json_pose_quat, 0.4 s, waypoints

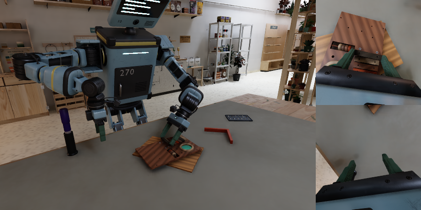R 429 -339 122, -1 0 -100, 100 -7 -1, 76. L 528 -57 49, -4 -64 -76, -100 7 -1, 76. Base. Camera 1143 -502 472, -80 52 -31, 55 83 -3
{"right": {"position": [0.429, -0.339, 0.122], "rotation": [0.002, -0.732, -0.681, 0.003], "gripper": 0.076}, "left": {"position": [0.528, -0.057, 0.049], "rotation": [0.250, 0.638, -0.689, 0.236], "gripper": 0.076}, "base": [0.000, 0.000, 0.000]}

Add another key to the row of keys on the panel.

{"left": {"position": [0.528, -0.058, 0.045], "rotation": [0.248, 0.641, -0.686, 0.237], "gripper": 0.065}}
